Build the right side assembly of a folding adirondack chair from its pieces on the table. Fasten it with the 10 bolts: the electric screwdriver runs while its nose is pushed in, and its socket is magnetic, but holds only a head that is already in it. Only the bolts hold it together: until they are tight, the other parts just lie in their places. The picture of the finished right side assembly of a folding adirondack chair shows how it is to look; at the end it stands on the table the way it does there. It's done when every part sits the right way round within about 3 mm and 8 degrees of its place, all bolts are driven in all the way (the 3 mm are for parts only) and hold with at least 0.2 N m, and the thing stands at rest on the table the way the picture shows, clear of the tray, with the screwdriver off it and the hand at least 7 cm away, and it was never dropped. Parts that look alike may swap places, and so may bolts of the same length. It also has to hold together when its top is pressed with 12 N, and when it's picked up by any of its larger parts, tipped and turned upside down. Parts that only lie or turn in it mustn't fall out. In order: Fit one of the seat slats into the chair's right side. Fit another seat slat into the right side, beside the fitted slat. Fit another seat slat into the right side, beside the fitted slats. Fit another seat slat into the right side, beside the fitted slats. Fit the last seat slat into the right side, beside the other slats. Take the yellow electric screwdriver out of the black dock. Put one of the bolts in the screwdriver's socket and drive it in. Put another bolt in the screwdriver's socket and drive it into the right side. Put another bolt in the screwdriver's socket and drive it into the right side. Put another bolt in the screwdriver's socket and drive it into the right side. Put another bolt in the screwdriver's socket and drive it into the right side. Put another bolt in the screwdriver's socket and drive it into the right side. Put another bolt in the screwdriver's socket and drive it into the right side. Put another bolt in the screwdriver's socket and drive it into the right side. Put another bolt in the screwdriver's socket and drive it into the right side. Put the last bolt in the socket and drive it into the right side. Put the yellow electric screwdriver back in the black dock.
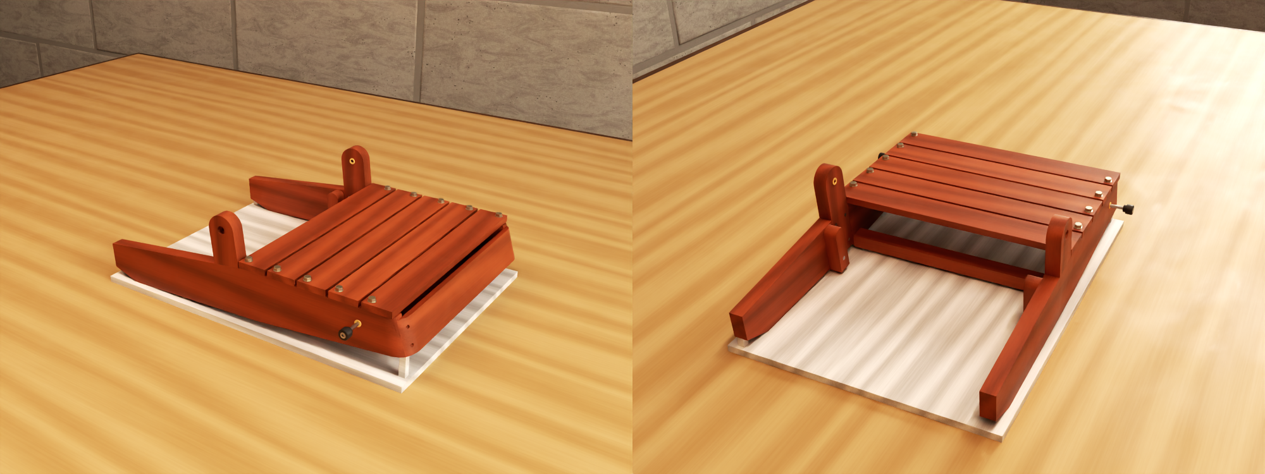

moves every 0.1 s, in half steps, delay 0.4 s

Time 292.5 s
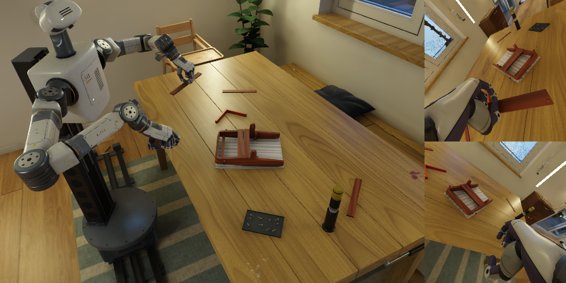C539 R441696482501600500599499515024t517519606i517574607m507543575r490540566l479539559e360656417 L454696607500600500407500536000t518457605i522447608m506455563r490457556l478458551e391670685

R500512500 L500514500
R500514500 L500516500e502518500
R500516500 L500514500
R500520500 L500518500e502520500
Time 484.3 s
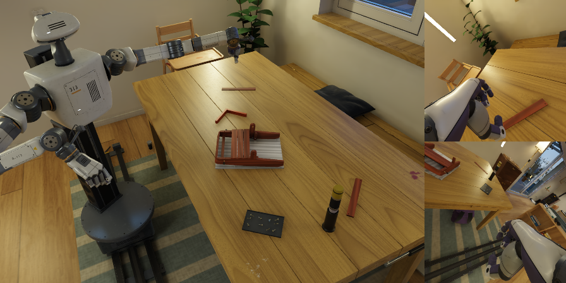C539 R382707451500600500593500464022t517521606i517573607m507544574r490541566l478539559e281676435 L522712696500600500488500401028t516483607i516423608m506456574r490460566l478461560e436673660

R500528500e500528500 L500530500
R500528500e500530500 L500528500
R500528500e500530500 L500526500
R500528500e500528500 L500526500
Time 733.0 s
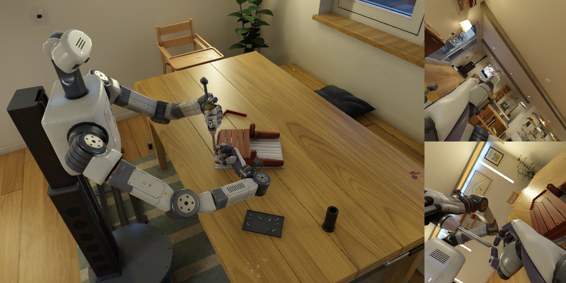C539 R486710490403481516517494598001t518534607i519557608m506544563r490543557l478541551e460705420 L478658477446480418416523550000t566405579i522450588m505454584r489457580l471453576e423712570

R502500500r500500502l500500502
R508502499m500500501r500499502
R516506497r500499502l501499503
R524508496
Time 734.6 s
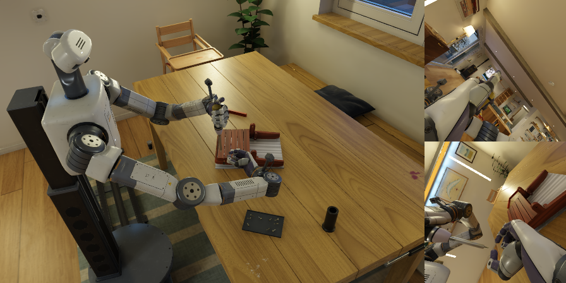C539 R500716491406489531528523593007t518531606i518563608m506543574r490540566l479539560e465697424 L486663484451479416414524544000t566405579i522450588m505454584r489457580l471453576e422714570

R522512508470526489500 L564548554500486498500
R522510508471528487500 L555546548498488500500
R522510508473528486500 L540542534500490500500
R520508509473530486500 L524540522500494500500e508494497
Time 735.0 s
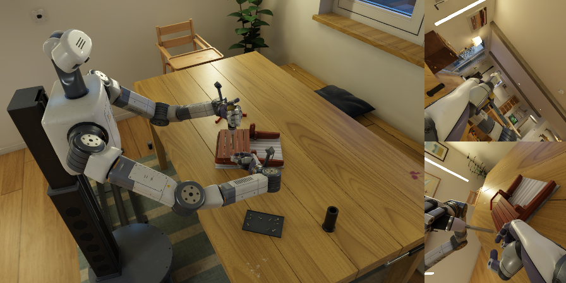C539 R505719493411502545542543580007t518531606i518563608m506543574r490540566l479539560e466694415 L500673496460477411409524534000t566405579i522450588m505454584r489457580l471453576e422714569

R520510509475530484500 L512532510
R520510509479532483500 L505526505
R522510508481532481500e499472468 L500516500
R522512508483532481500 L500510498
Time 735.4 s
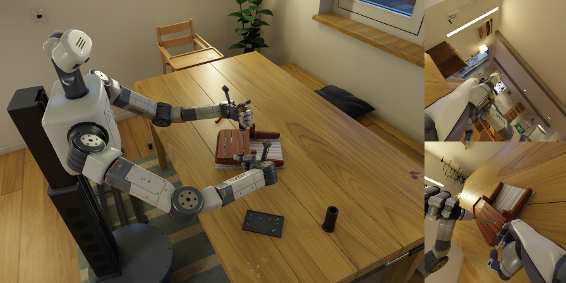C539 R510722496421520559559554561007t518531606i518563608m506543574r490540566l479539560e465691407 L512683505468476408407524526000t566405579i522450588m505454584r489457580l471453576e424713566

R522510510484532478500 L500504498
R520514511486532478500
R522512512490532475500 L498500500
R524516510492532475500
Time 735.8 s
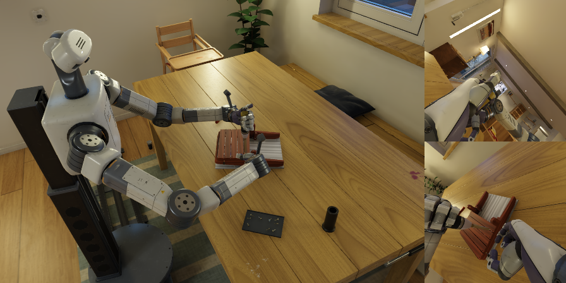C539 R515725498438537569575554538007t518531606i518563608m506543574r490540566l479539560e464686400 L513689507469476408406525525000t566405579i522450588m505454584r489457580l471453576e425713565

R524514512495532472500
R525518514497532472500
R527518518501530471500 L500500498
R530522519503528471500
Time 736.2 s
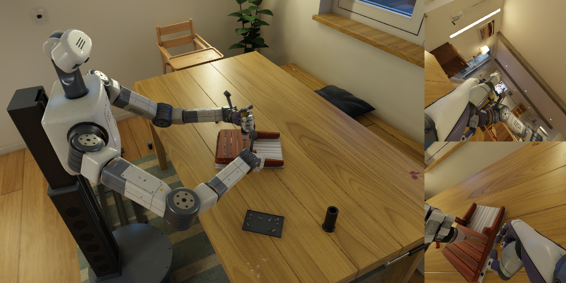C539 R520728500461552576589544515007t518531606i518563608m506543574r490540566l479539560e464681396 L513689507469476408406525525000t566405579i522450588m505454584r489457580l471453576e425713565

R534524519507526468500
R537528516509524468500
R535532512509520472500
R530534511508516476500
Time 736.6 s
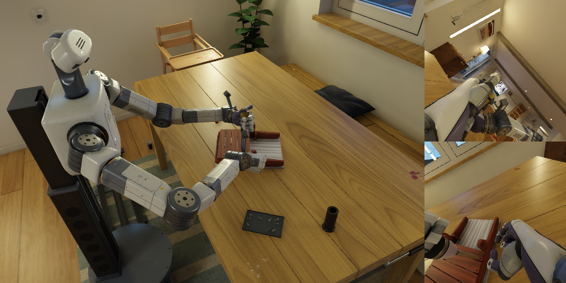C539 R526732503488558580596526495007t518531606i518563608m506543574r490540566l479539560e464683397 L513690507469476408406525525000t566405579i522450588m505454584r489457580l471453576e425713565

R519534507505512483500
R511532502505508491500
R504522499
R502512500
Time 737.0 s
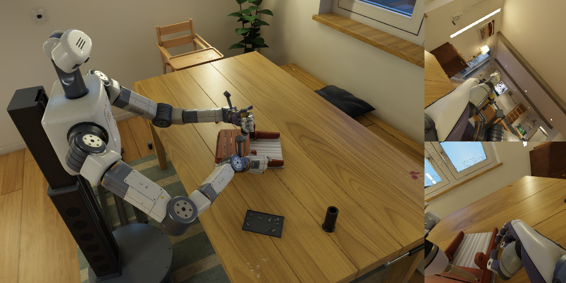C539 R534736507512554583598507482007t518531606i518563608m506543574r490540566l479539560e459699403 L513690507469476408406524525000t566405579i522450588m505454584r489457580l471453576e425713565

R502504498500502498500
hold
hold
hold
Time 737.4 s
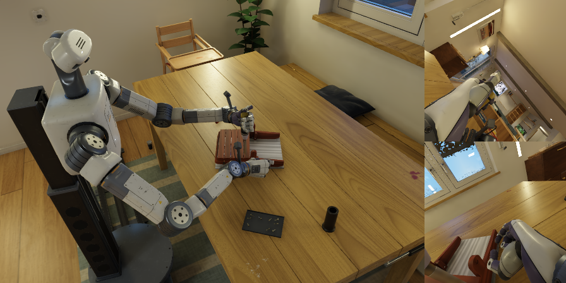C539 R537742508520550584597500477007t518531606i518563608m506543574r490540566l479539560e454708408 L513690507469476408406524525000t566405579i522450588m505454584r489457580l471453576e425713565

hold
hold
hold
hold
hold
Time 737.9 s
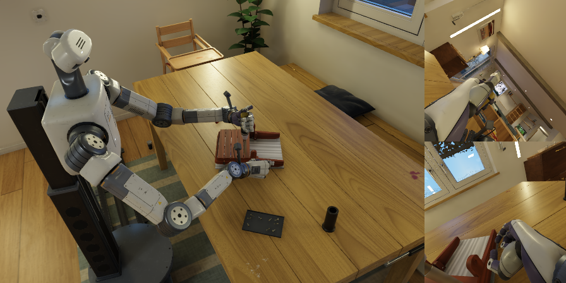C539 R537743508521550584597499476007t518531606i518563608m506543574r490540566l479539560e453709409 L513690507469476408406524525000t566405579i522450588m505454584r489457580l471453576e425713565

hold
hold
hold
hold
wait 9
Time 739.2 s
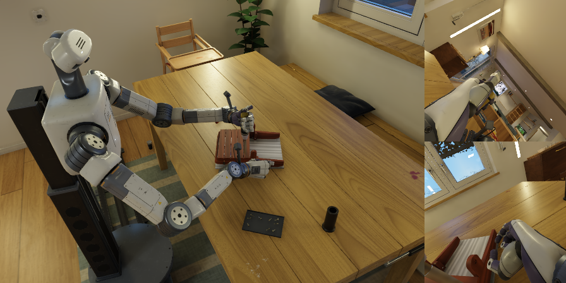C539 R537743508521550584597500476007t518531606i518563608m506543574r490540566l479539560e453709409 L513690507469476408406524525000t566405579i522450588m505454584r489457580l471453576e425713565

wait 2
L500502498
L499504496
L499506496
L500504498
L500504500
hold
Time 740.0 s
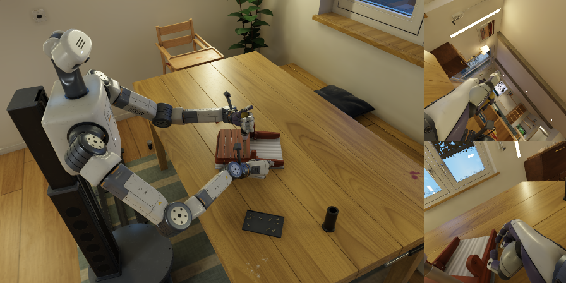C539 R537743508521550584597500476007t518531606i518563608m506543574r490540566l479539560e453709409 L513690507469476408406524525000t566405579i522450588m505454584r489457580l471453576e425713565

hold
hold
hold
hold
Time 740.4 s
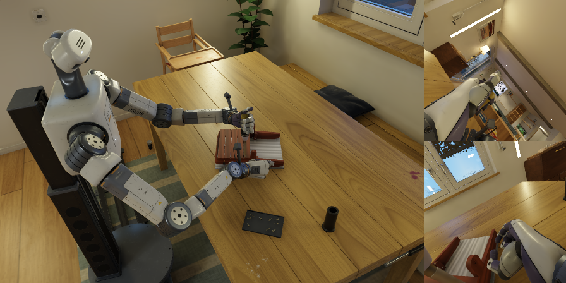C539 R537743508521550584597500476007t518531606i518563608m506543574r490540566l479539560e453709409 L514691506469476408406525525000t566405579i522450588m505454584r489457580l471453576e425713564

hold
hold
L498500500
L498502502
L498504502
L500504500
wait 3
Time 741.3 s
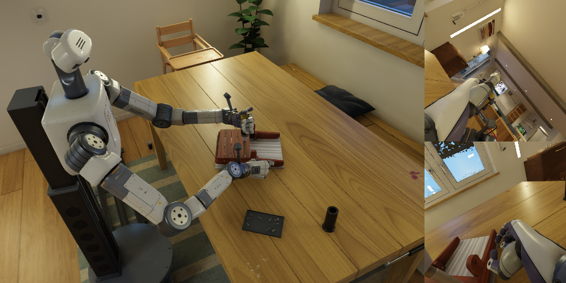C539 R537743508521550584597500476007t518531606i518563608m506543574r490540566l479539560e453709409 L513692506469476408406525525000t566405579i522450588m505454584r489457580l471453576e425713564

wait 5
L498500500
L498502500
hold
L500502500
L500502498
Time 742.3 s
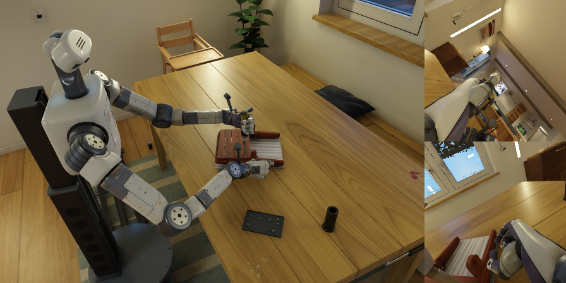C539 R537743508521550584597500476007t518531606i518563608m506543574r490540566l479539560e453709409 L513692506469476408406524525000t566405579i522450588m505454584r489457580l471453576e425713564

L500502498
hold
L500502500
L500502500
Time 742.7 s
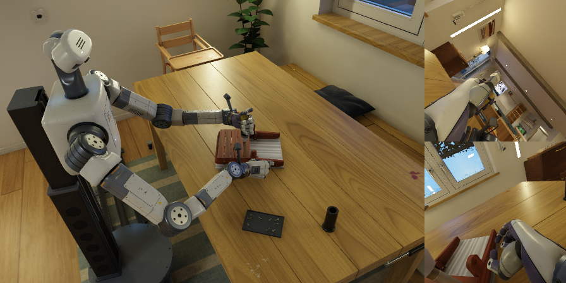C539 R537743508521550584597500476007t518531606i518563608m506543574r490540566l479539560e453709409 L513693506469476408406524525000t566405579i522450588m505454584r489457580l471453576e425713564

L500502500
L500502500
L500504500
L500504500
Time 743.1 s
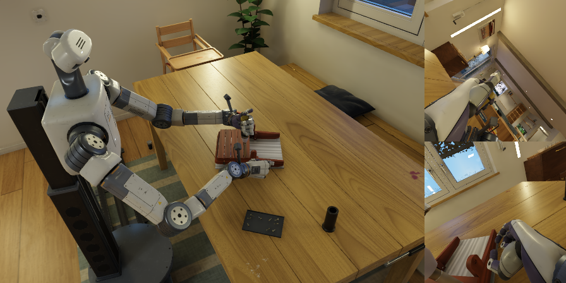C539 R537743508521550584597500476007t518531606i518563608m506543574r490540566l479539560e453709409 L513694506469476408406524525000t566405579i522450588m505454584r489457580l471453576e425714563

L500506498
hold
hold
hold
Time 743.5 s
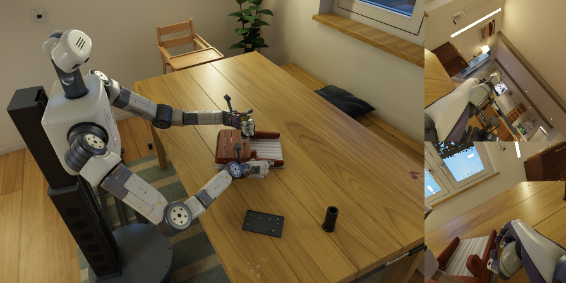C539 R537743508521550584597499476007t518531606i518563608m506543574r490540566l479539560e453709409 L513694506469476408406525525000t566405579i522450588m505454584r489457580l471453576e425713563

L500506502
hold
L502506502
hold
L502506502
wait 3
L500508502
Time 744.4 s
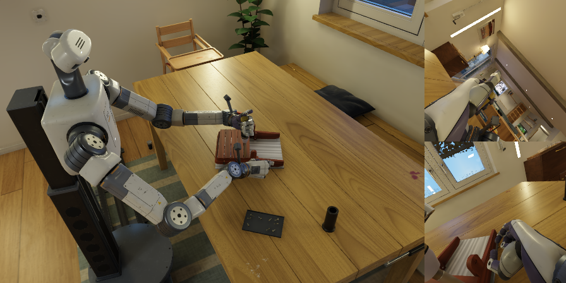C539 R537742508521550584597499476007t518531606i518563608m506543574r490540566l479539560e453709409 L513695506469477408406525525000t566405579i522450588m505454584r489457580l471453576e425713563

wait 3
L502508500
hold
hold
L500506502
hold
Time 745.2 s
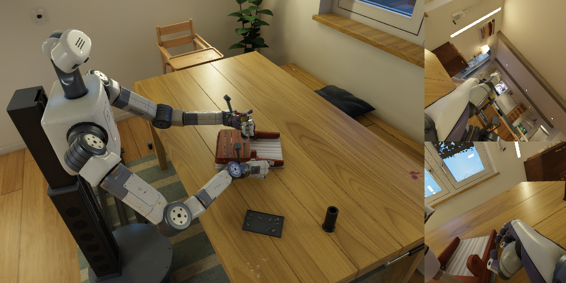C539 R537742508521550584597499476007t518531606i518563608m506543574r490540566l479539560e453709409 L513695506469477408407525525000t566405579i522450588m505454584r489457580l471453576e425713563

hold
hold
hold
hold
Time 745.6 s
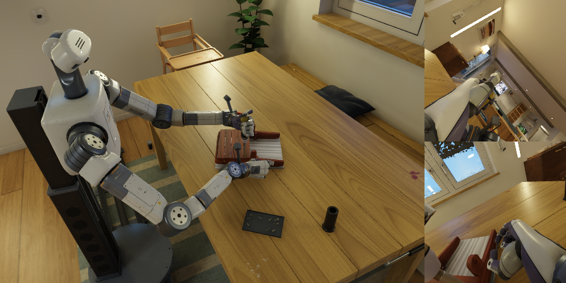C539 R537742508521550584597499476007t518531606i518563608m506543574r490540566l479539560e453709409 L513695506469477408407525525000t566405579i522450588m505454584r489457580l471453576e425713563

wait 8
L500508500
hold
L502508500
L502508502
hold
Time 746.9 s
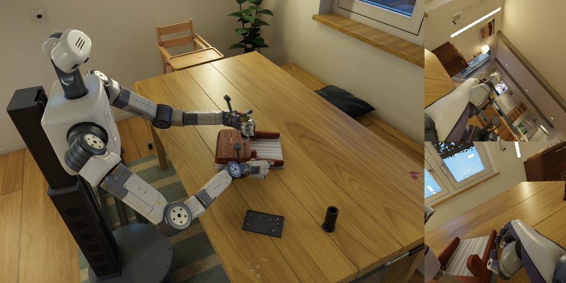C539 R537742508521550584597499476007t518531606i518563608m506543574r490540566l479539560e453709409 L513695506469477408407525525000t566405579i522450588m505454584r489457580l471453576e425713563

hold
hold
L500508502
hold
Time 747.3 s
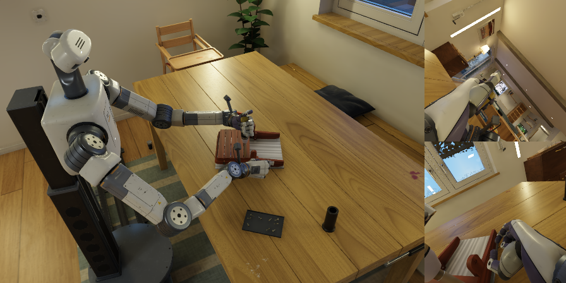C539 R537742508521550584597499476007t518531606i518563608m506543574r490540566l479539560e453709409 L513695506469477408407525525000t566405579i522450588m505454584r489457580l471453576e425713563

hold
L502508502
hold
hold
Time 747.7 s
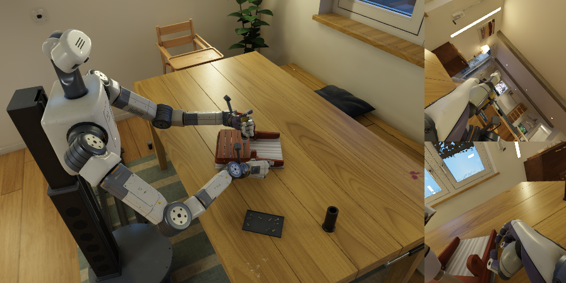C539 R537742508521550584597499476007t518531606i518563608m506543574r490540566l479539560e453709409 L513695506469477408407525525000t566405579i522450588m505454584r489457580l471453576e425713563

hold
hold
L500510502
hold
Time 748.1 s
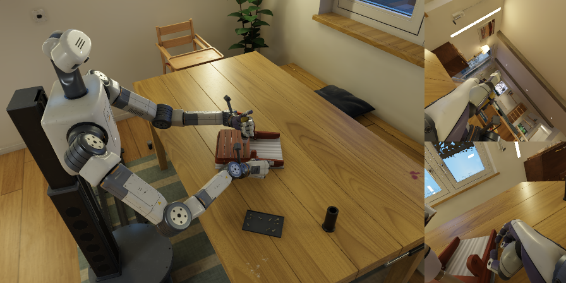C539 R537742508521550584597499476007t518531606i518563608m506543574r490540566l479539560e453709409 L513695506469477408407525525000t566405579i522450588m505454584r489457580l471453576e425713563

hold
hold
hold
hold
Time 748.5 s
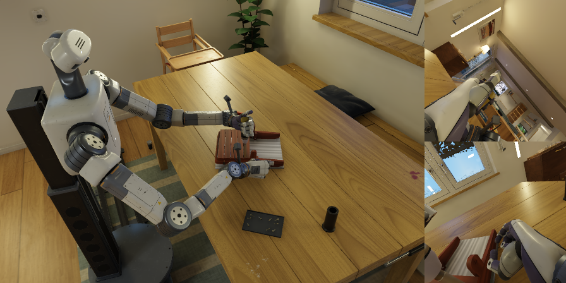C539 R537742508521550584597499476007t518531606i518563608m506543574r490540566l479539560e453709409 L513695506469477408407525525000t566405579i522450588m505454584r489457580l471453576e425713563

hold
hold
hold
L500508502
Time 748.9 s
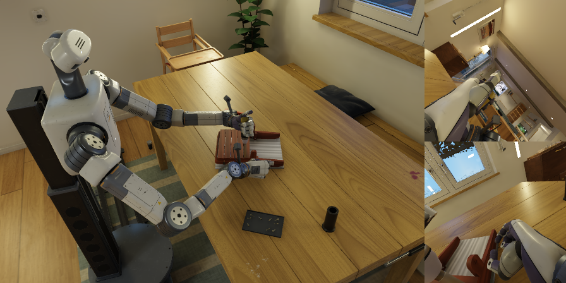C539 R537742508521550584597499476007t518531606i518563608m506543574r490540566l479539560e453709409 L513695506469477408407525525000t566405579i522450588m505454584r489457580l471453576e425713563

hold
hold
hold
hold
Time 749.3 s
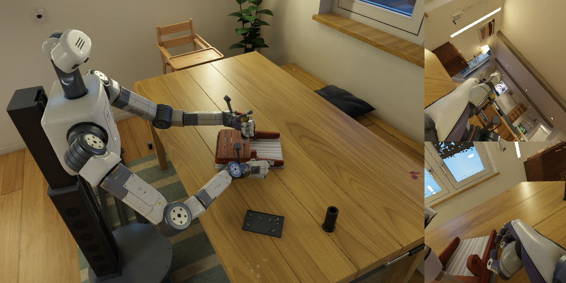C539 R537742508521550584597499476007t518531606i518563608m506543574r490540566l479539560e453709409 L513695506469477408407525525000t566405579i522450588m505454584r489457580l471453576e425713563

hold
hold
hold
hold
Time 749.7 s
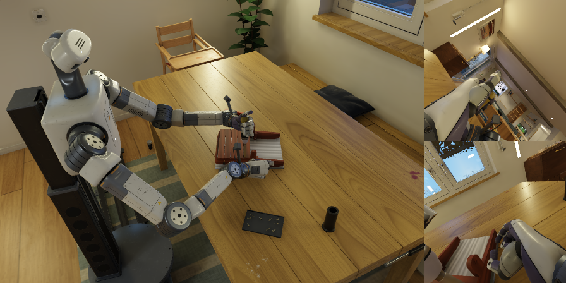C539 R537742508521550584597499476007t518531606i518563608m506543574r490540566l479539560e453709409 L513696506469477408407525525000t566405579i522450588m505454584r489457580l471453576e425714563

hold
hold
hold
L500508502
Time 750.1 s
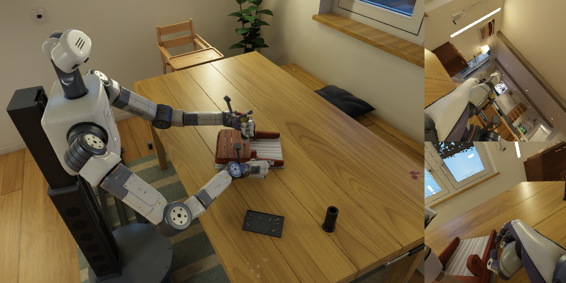C539 R537742508521550584597499476007t518531606i518563608m506543574r490540566l479539560e453709409 L513696506469477408407525525000t566405579i522450588m505454584r489457580l471453576e425714563

hold
hold
hold
hold
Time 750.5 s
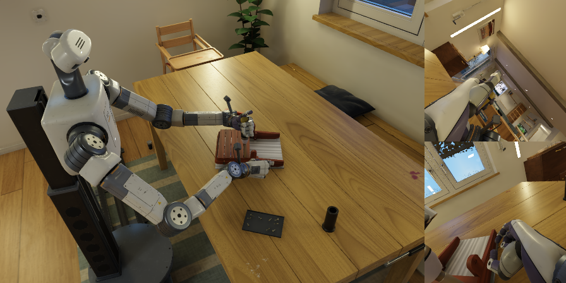C539 R537742508521550584597499476007t518531606i518563608m506543574r490540566l479539560e453709409 L513696506469477408407525525000t566405579i522450588m505454584r489457580l471453576e425714563

Lm500501495
hold
hold
hold
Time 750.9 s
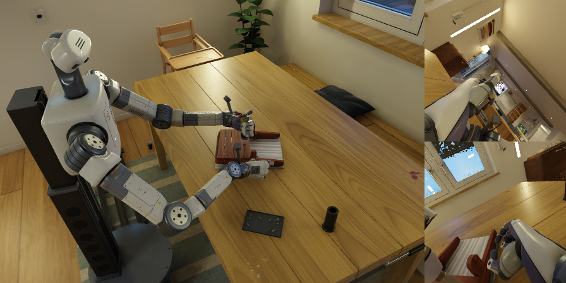C539 R537742508521550584597499476007t518531606i518563608m506543574r490540566l479539560e453709409 L513696506469477408407525525000t566405579i522450588m505454584r489457580l471453576e425714563

hold
hold
hold
hold
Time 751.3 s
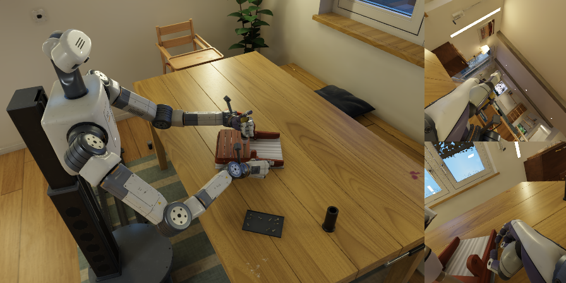C539 R537742508521550584597499476007t518531606i518563608m506543574r490540566l479539560e453709409 L513696506469477408407525525000t566405579i522450588m505454584r489457580l471453576e425714563

hold
L502508500
L500510500
L500510500
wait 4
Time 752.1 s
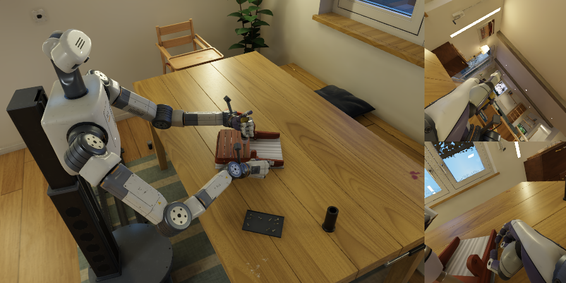C539 R537742508521550584597499476007t518531606i518563608m506543574r490540566l479539560e453709409 L513696506469477408407525525000t566405579i522450588m505454584r489457580l471453576e425714563

hold
hold
Lr500501496
hold
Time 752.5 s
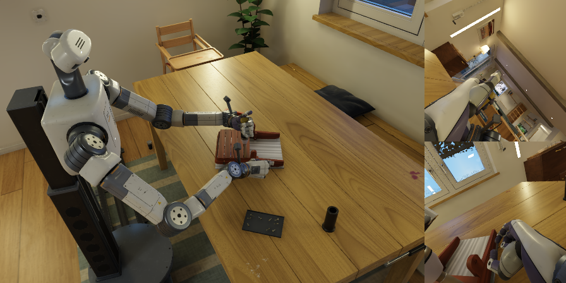C539 R537742508521550584597499476007t518531606i518563608m506543574r490540566l479539560e453709409 L513696506469477408407525525000t567406579i522450588m505454584r489457580l471453576e425714563

hold
hold
hold
hold
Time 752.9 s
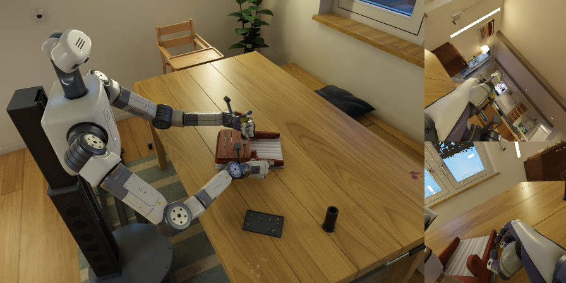C539 R537742508521550584597499476007t518531606i518563608m506543574r490540566l479539560e453709409 L513696506469477408407526525000t567406579i522450588m505454584r489457580l471453576e425714563

hold
hold
hold
hold
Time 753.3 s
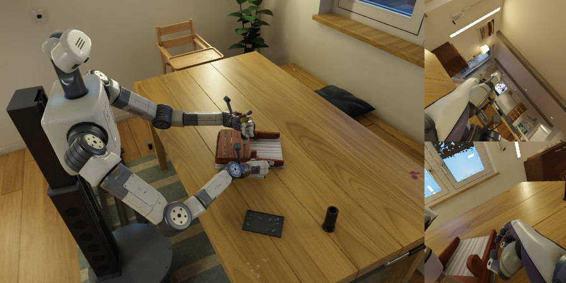C539 R537742508521550584597499476007t518531606i518563608m506543574r490540566l479539560e453709409 L513696506469477408407526525000t567406579i522450588m505454584r489457580l471453576e425714563

hold
hold
hold
hold
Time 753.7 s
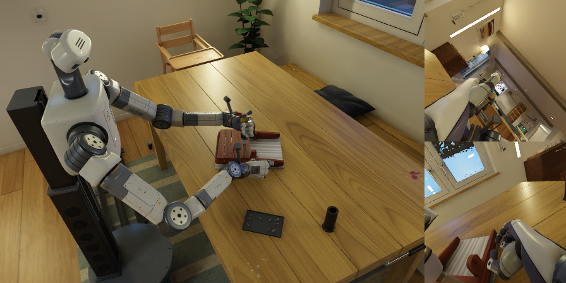C539 R537742508521550584597499476007t518531606i518563608m506543574r490540566l479539560e453709409 L513696506469477408407526525000t567406579i522450588m505454584r489457580l471453576e425714563

hold
hold
hold
hold
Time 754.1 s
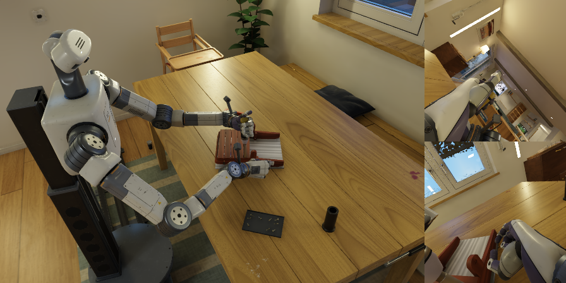C539 R537742508521550584597499476007t518531606i518563608m506543574r490540566l479539560e453709409 L513696506469477408407526525000t567406579i522450588m505454584r489457580l471453576e425714563

hold
hold
hold
hold
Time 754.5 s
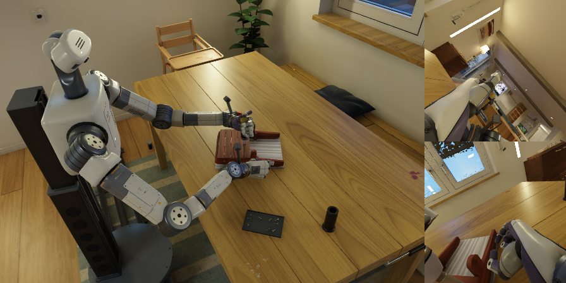C539 R537742508521550584597499476007t518531606i518563608m506543574r490540566l479539560e453709409 L513696506469477408407526525000t567406579i522450588m505454584r489457580l471453576e425714563

hold
hold
hold
hold
